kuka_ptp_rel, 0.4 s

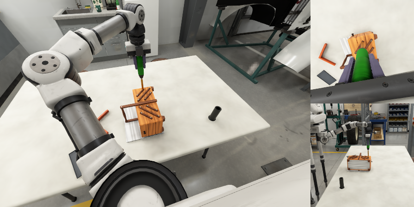R joints -32 112 87 78 69 96 -47, 804 -97 326, 0 0 -100, -2 -100 0, 33. Torso joints 639. Base. Head -16 49. Camera 244 -21 668, 63 -18 -76, -27 -96 0

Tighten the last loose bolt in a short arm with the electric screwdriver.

PTP_REL {A1 -0.11, A2 -0.22, A3 0.14, A4 0.35, A5 0.15, A6 -0.28, A7 -0.15}
GRIP(21.9)
